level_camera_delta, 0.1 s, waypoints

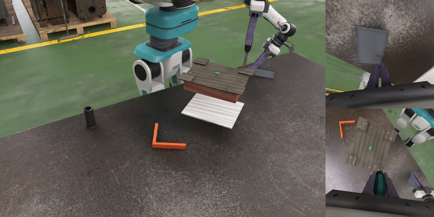R 354 474 1118, -4 100 1, 27 0 96, 27. L 500 758 1410, -50 86 5, -11 -1 -99, 8. Base. Camera 802, 0 59 81, 100 0 0

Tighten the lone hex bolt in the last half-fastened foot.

R500499501500492500473 L501500500500500499501 B500500500
